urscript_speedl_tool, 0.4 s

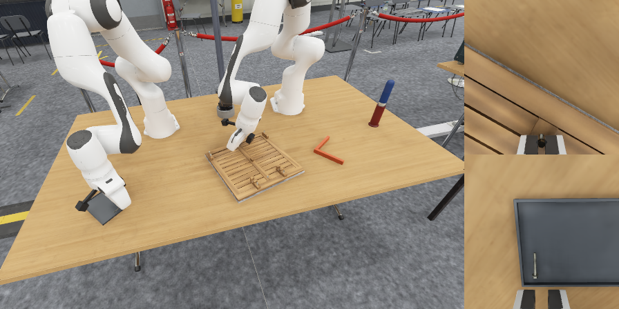R -456 666 537, 0 100 -1, -79 0 61, 11. L -2 669 851, -27 95 17, 52 0 85, 6. Camera 1467, -3 65 76, 100 5 0

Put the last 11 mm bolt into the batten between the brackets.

speedl(in_tool([0.000, 0.000, 0.000, 0.00, 0.00, 0.00]), a=5) # right
rq_move(219) # right
speedl(in_tool([-0.002, -0.001, 0.008, 0.00, 0.00, 0.00]), a=5) # left
rq_move(255) # left
